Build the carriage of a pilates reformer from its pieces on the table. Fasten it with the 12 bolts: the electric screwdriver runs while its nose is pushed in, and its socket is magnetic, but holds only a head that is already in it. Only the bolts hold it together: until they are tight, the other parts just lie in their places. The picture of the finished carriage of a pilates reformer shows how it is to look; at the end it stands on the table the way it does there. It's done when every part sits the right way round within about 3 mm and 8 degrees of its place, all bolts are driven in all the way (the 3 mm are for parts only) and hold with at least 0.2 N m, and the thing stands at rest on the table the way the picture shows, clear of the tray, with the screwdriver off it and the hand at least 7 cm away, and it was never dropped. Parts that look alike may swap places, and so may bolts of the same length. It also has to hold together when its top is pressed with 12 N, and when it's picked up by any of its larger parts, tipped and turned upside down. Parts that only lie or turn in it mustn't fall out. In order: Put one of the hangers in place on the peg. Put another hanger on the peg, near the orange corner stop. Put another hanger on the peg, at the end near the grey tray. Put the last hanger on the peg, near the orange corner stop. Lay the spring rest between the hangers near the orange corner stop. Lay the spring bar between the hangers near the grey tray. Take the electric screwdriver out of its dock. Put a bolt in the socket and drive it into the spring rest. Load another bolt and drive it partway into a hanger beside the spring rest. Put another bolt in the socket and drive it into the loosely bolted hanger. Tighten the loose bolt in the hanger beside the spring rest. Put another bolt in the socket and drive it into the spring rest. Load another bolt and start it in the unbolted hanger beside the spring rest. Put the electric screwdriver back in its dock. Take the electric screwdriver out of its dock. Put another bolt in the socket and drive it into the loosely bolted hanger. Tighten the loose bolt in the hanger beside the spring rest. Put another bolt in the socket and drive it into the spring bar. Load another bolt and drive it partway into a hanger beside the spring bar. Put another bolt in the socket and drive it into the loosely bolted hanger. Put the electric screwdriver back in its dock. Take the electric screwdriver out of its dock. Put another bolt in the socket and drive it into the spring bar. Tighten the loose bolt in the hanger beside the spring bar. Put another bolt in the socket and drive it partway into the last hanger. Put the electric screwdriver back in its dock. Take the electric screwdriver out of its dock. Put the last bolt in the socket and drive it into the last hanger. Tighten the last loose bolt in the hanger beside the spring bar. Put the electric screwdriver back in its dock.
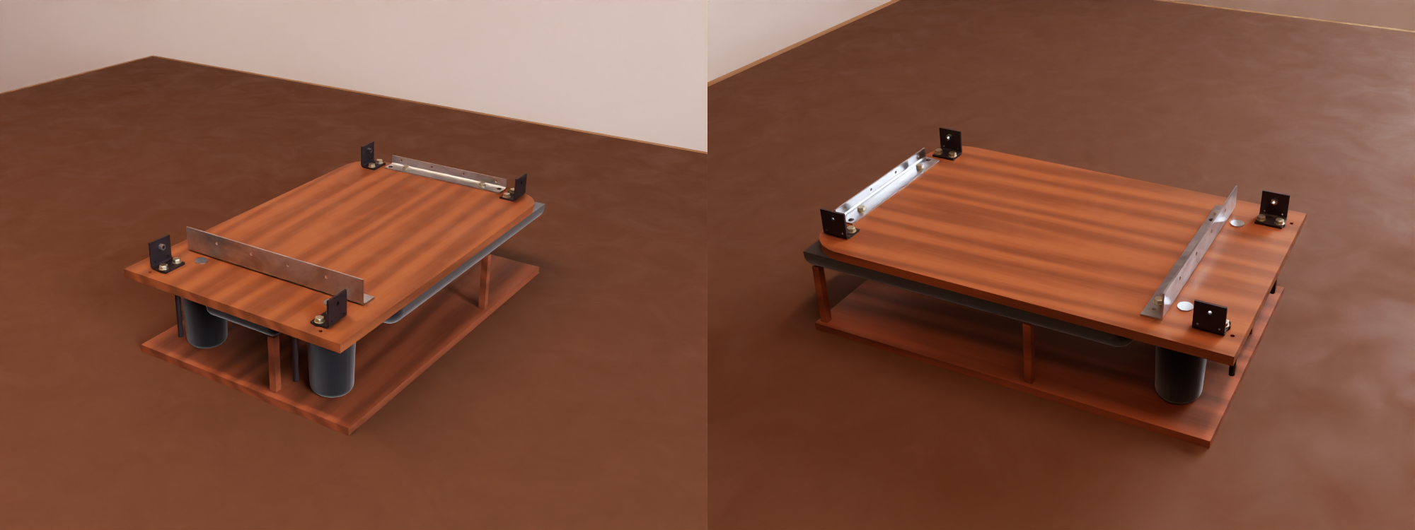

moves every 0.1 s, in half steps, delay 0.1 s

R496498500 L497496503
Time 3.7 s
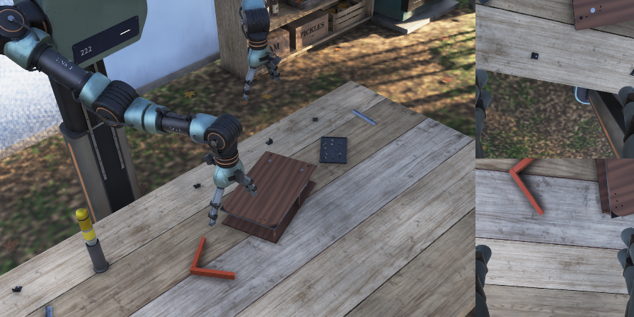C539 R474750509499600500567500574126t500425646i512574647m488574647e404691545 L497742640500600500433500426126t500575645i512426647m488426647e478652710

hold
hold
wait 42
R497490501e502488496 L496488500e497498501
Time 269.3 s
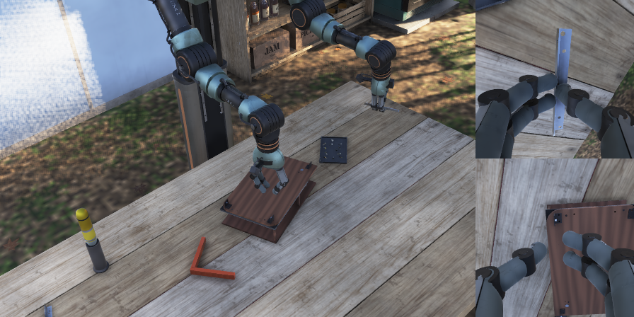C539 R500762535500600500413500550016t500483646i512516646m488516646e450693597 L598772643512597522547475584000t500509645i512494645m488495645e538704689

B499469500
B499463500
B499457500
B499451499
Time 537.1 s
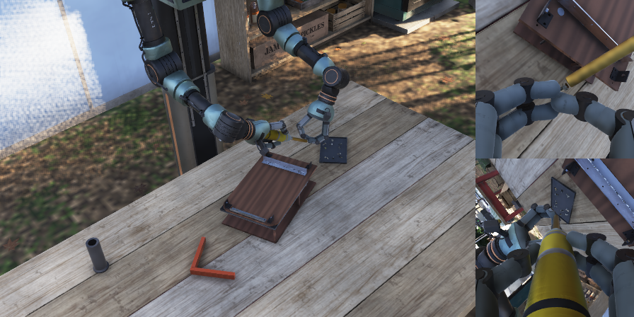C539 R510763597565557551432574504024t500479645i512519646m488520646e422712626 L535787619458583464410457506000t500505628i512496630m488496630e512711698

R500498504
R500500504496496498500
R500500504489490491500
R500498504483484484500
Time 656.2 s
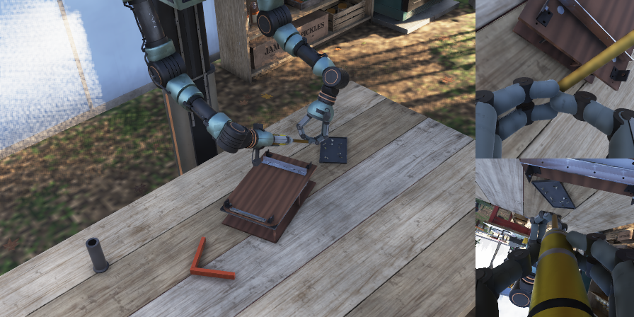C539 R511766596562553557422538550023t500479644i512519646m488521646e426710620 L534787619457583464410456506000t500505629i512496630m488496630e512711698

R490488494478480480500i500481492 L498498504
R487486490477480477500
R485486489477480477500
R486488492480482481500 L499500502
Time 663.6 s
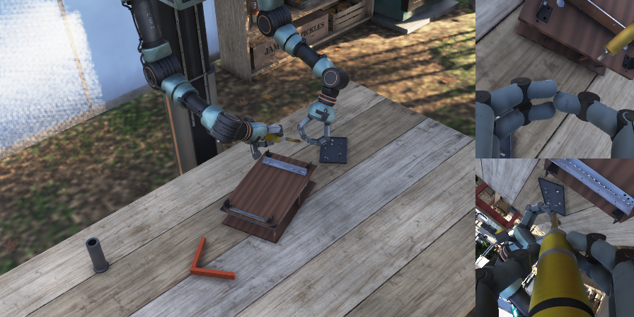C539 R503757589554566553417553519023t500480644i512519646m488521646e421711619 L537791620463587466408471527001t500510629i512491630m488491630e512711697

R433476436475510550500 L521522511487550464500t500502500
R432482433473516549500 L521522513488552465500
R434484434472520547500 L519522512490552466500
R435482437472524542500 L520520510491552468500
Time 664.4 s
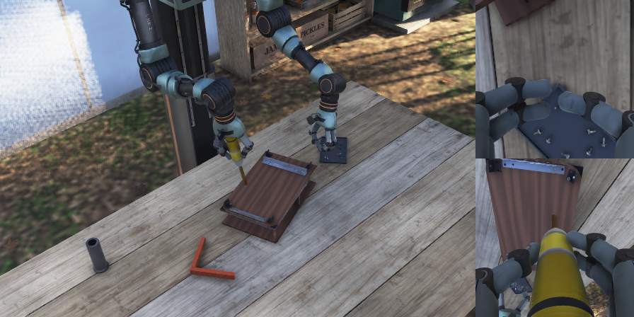C539 R474750560507599509409503541023t500479644i512519646m488521646e420710615 L547800624484596475456516588006t500512629i512489631m488489630e511711695

R467502471484520517500 L520514510497556471500
R482506486492510510500 L518516509499558471500
R493502497497504503500 L518514509501558472500
L516512509502556475500
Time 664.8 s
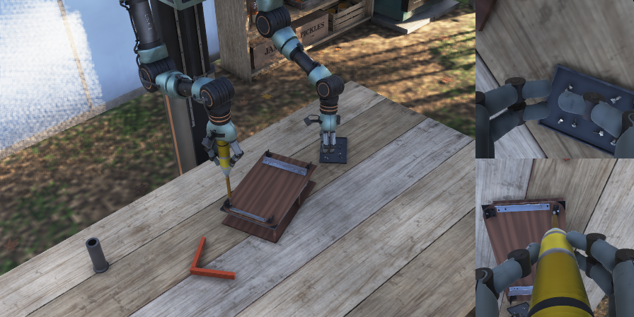C539 R469751556500600501413499549023t500479644i512519646m488521646e419710615 L551804626495598479502521598006t500512629i512489631m488489630e511711694

L516514509503552477500
L513512505504544480500
L508510506502532486500
L506506502501520492500
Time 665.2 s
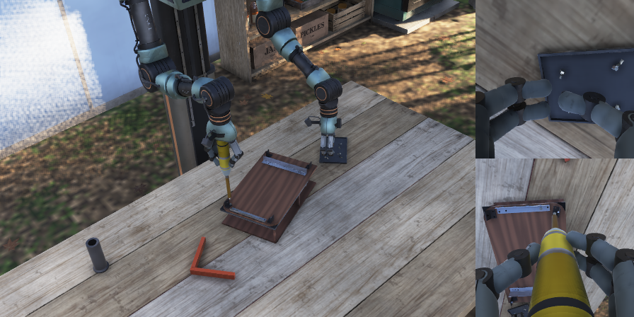C539 R469751555500600501413499549023t500479644i512519646m488521646e419710615 L555807627503598481536517592006t500512629i512489631m488489630e511711693

hold
hold
hold
hold
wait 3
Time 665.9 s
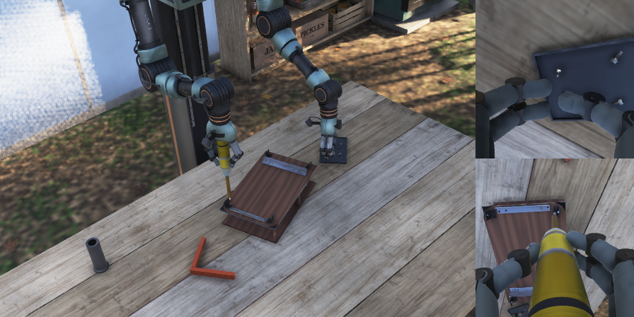C539 R469751555500600501413499549023t500479644i512519646m488521646e419710615 L555808627503598482539515591006t500512629i512489631m488489630e511710693

hold
hold
hold
hold
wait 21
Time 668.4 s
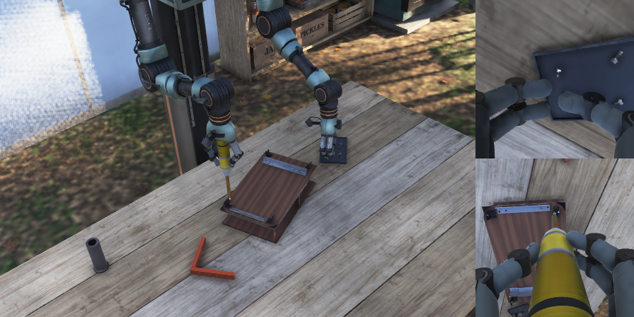C539 R469751555500600501413499549023t500479644i512519646m488521646e419710615 L555808627503598482539515591006t500512629i512489631m488489630e511710693

hold
hold
hold
hold
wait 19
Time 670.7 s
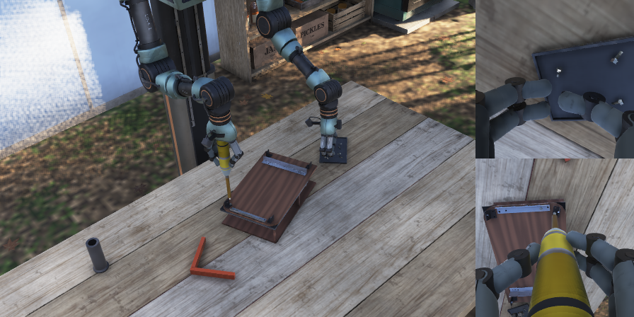C539 R469751555500600501413499549023t500479644i512519646m488521646e419710615 L555808627503598482539515591006t500512629i512489631m488489630e511710693

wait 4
Rm500479492
R494502498
R488508493
R486512492
R490514494
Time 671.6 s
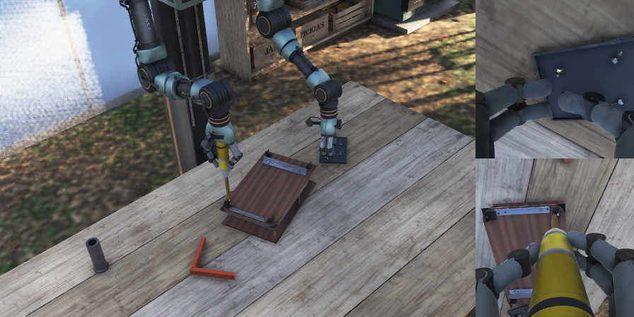C539 R468753554500600501413499549023t500479644i512519646m488521646e417710614 L555808627503598482539515591006t500512629i512489631m488489630e511710693

R494514498
R499512502
R500506504
hold
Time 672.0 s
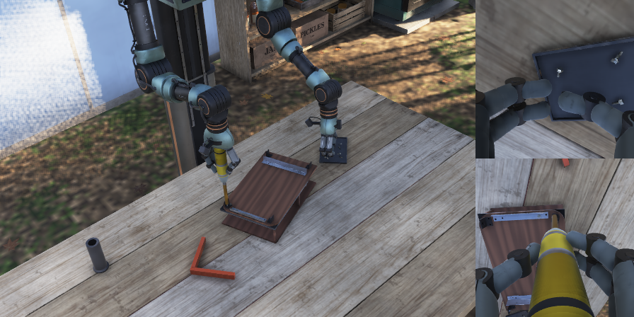C539 R467757553500600501413499549023t500479644i512519646m488521646e417710614 L555808627503598482539515591006t500512629i512489631m488489630e511710693

hold
hold
hold
hold
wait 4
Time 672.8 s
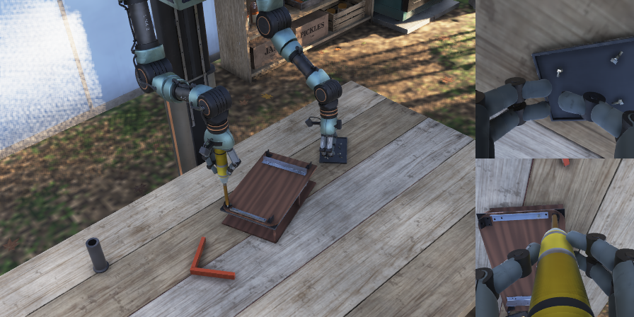C539 R467757554500600501413499549023t500479644i512519646m488521646e417710614 L555808627503598482539515591006t500512629i512489631m488489630e511710693

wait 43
R497496501
R497498501
hold
hold
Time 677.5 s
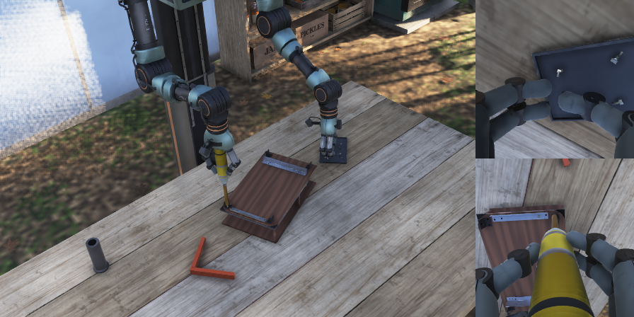C539 R467757553500600501413499549023t500479644i512519646m488521646e417710614 L555808627503598482539515591006t500512629i512489631m488489630e511710693

R499498502
hold
R498498504
R498498504
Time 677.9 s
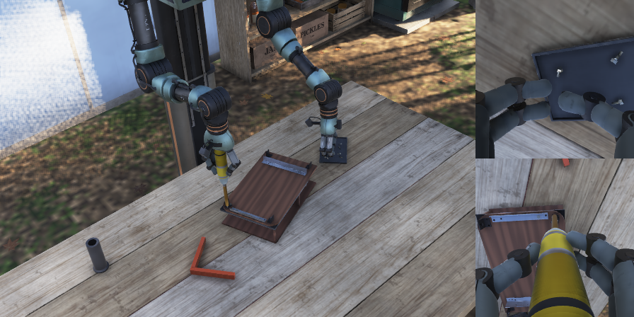C539 R467758553500600501413499549023t500479644i512519646m488521646e417710614 L555808627503598482539515591006t500512629i512489631m488489630e511710693

hold
hold
hold
hold
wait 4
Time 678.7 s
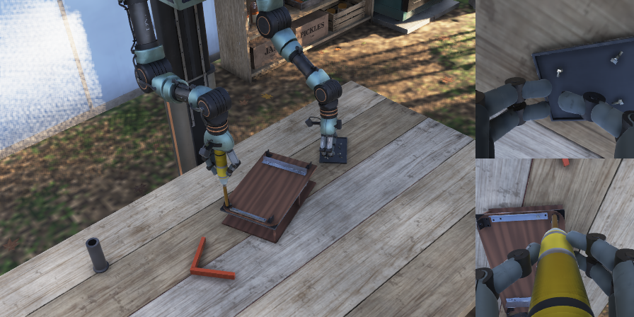C539 R467758553500600501413499549023t500479644i512519646m488521646e417710614 L555808627503598482539515591006t500512629i512489631m488489630e511710693

hold
hold
hold
hold
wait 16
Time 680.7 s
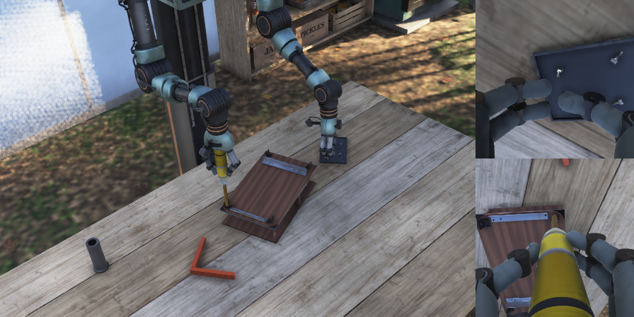C539 R467758553500600501413499549023t500479644i512519646m488521646e417710614 L555808627503598482539515591006t500512629i512489631m488489630e511710693

hold
hold
hold
hold
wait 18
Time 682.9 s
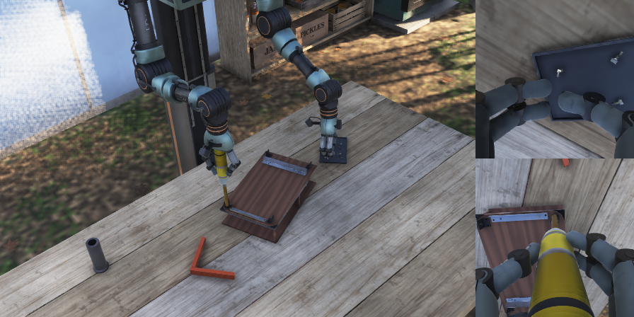C539 R467758553500600501413499549023t500479644i512519646m488521646e417710614 L555808627503598482539515591006t500512629i512489631m488489630e511710693

hold
hold
R502494501
hold
R502496501
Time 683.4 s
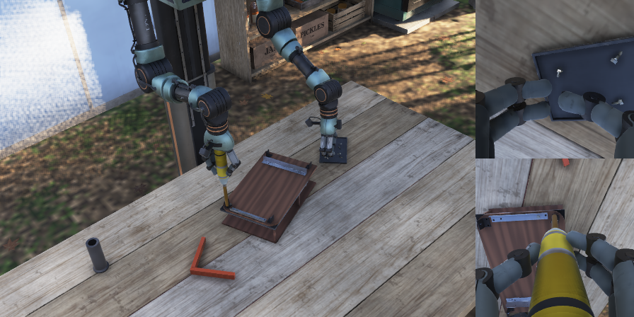C539 R467758553500600501413500549023t500479644i512519646m488521646e417710614 L555808627503598482539515591006t500512629i512489631m488489630e511710693

R502496501
R502496501
R500498500
R499500502
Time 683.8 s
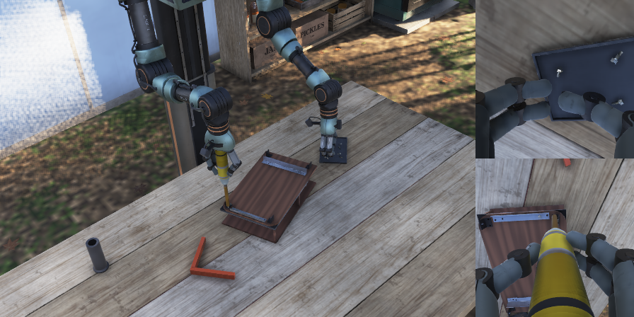C539 R468758553500600501413499549023t500479644i512519646m488521646e417710614 L555808627503598482539515591006t500512629i512489631m488489630e511710693

R499500502
R499500502
R499500502
hold
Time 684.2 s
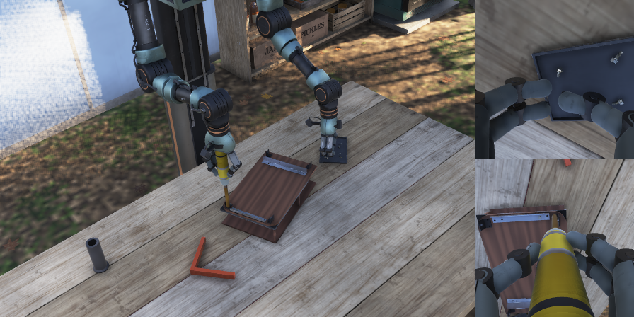C539 R468759553500600501413499549023t500479644i512519646m488521646e417710614 L555808627503598482539515591006t500512629i512489631m488489630e511710693

hold
hold
hold
hold
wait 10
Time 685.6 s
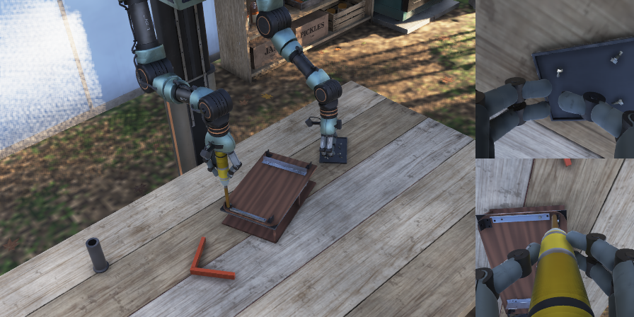C539 R468759553500600501413499549023t500479644i512519646m488521646e417710614 L555808627503598482539515591006t500512629i512489631m488489630e511710693

hold
hold
hold
hold
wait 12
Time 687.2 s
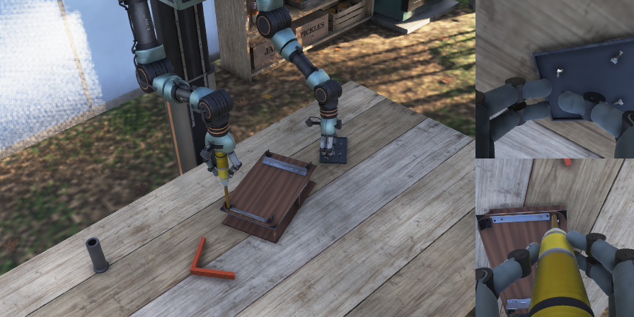C539 R468759553500600501413499549023t500479644i512519646m488521646e417710614 L555808627503598482539515591006t500512629i512489631m488489630e511710693

hold
hold
hold
hold
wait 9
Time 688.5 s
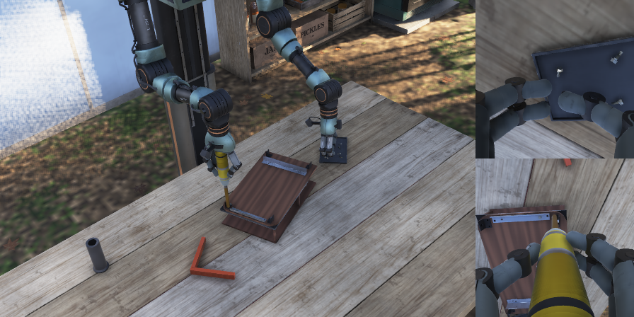C539 R468759553500600501413499549023t500479644i512519646m488521646e417710614 L555808627503598482539515591006t500512629i512489631m488489630e511710693

hold
hold
hold
hold
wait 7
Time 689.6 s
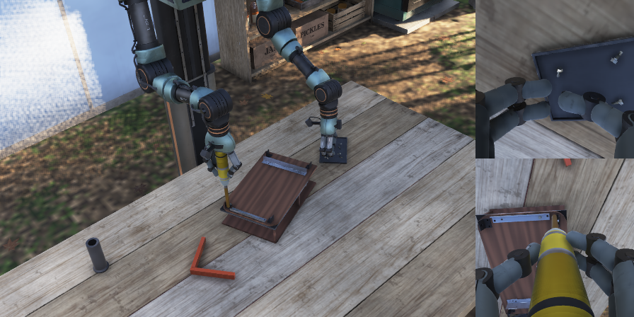C539 R468759553500600501413499549023t500479644i512519646m488521646e417710614 L555808627503598482539515591006t500512629i512489631m488489630e511710693

hold
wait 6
R499500502
R499502502
R498506504
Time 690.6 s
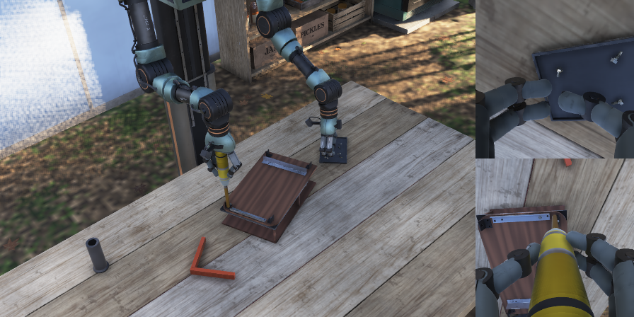C539 R468759553500600501413500549023t500479644i512519646m488521646e417710614 L555808627503598482539515591006t500512629i512489631m488489630e511710693

R498510504 L499498502
R499508502498500499500
hold
hold
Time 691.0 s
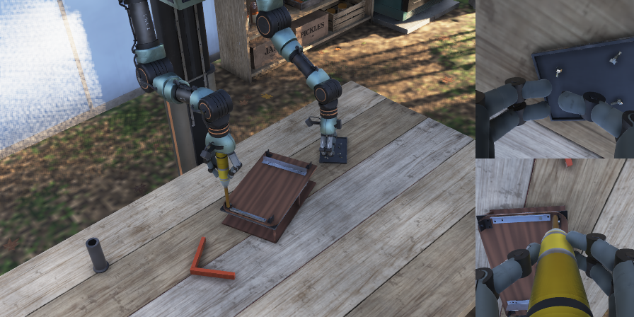C539 R468760553500600500413500549023t500480644i512519646m488521646e417710614 L555808627503598482539516591006t500512629i512489631m488489630e511710693

R498508504501500498500t500518492i500486495m500484494
R498510504t500506498i500495499m500494499
R497512503t500499500i500499500m500500501
R497514503t500501500i500499500m500499500
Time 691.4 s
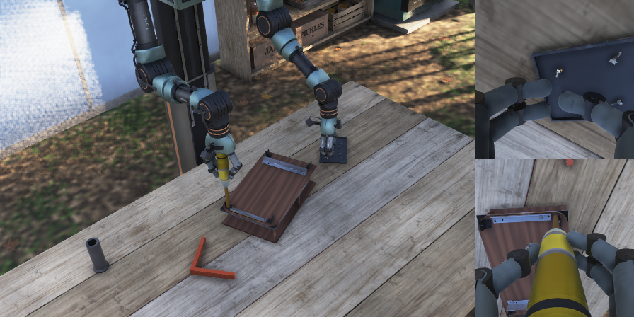C539 R468760553501600500413501549025t500478644i512520646m488521647e417710614 L555808627503598482539516591006t500512629i512489631m488489630e511710693

R498516504i500499500m500499500
R498516506t500502500
R500518506500500500500
R499518508
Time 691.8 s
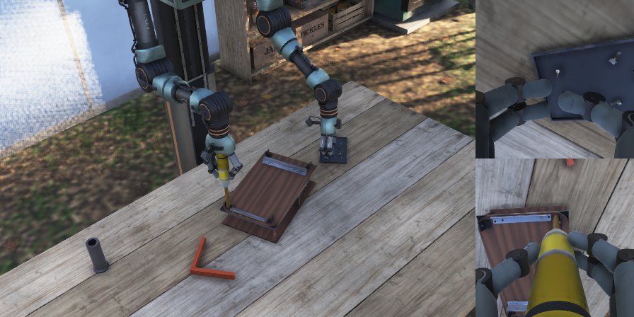C539 R468761553501600499413501549027t500478645i512521646m488523647e418710614 L555808628503598482539516591006t500512629i512489631m488489630e511710692

R499520508
R499520508t500503499i500497500m500497499
Rm500495499
Rt500513496i500490497m500488496
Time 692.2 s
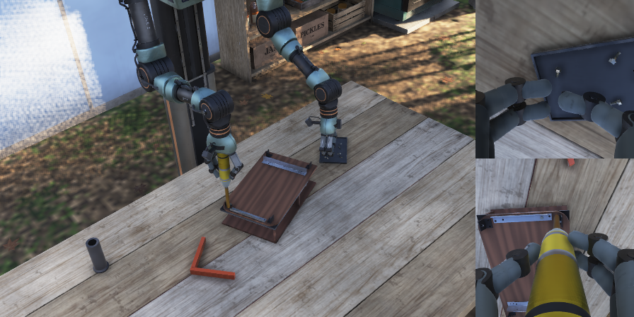C539 R469761553500600498413501549026t500478645i512521646m488523647e418710615 L555808628503598482539516591006t500512629i512489631m488489630e511710692

Rt500522491i500482494m500480493
Rt500525489i500480493m500478492
R495518507i500480493
hold
